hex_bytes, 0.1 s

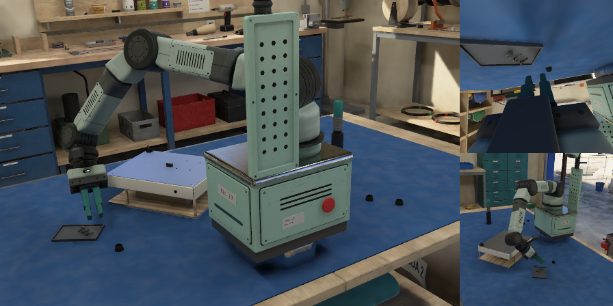R -366 548 1129, 27 67 -69, 93 0 36, 16. Camera 608, -2 34 94, 100 5 0

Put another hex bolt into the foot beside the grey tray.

8B479776082B870818D32
